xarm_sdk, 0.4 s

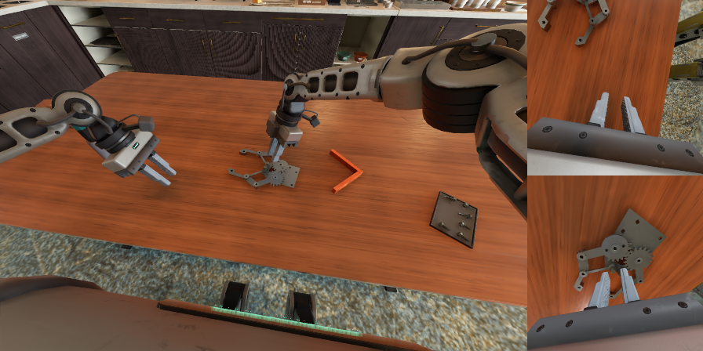R 512 35 831, -15 24 -96, -85 -52 1, 20. L 360 302 863, 0 -43 -90, -100 0 0, 24. Base. Head 8 52. Camera 114 11 1232, 61 8 -79, 14 -99 0
right.set_servo_cartesian([511.7, 34.5, 830.6, 179.6, 16.3, -58.6])
right.set_gripper_position(156)
left.set_servo_cartesian([360.2, 302.1, 863.0, -179.9, -25.2, -90.0])
left.set_gripper_position(187)
base.move(0.0, 0.0, 0.0)
head.move(7.9, 52.1)

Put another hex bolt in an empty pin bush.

right.set_servo_cartesian([503.4, -51.5, 843.9, 175.1, 4.7, -68.1])
left.set_servo_cartesian([360.2, 302.0, 863.1, -179.9, -25.2, -90.0])
base.move(-0.1, 0.0, 0.0)
head.move(7.9, 52.0)
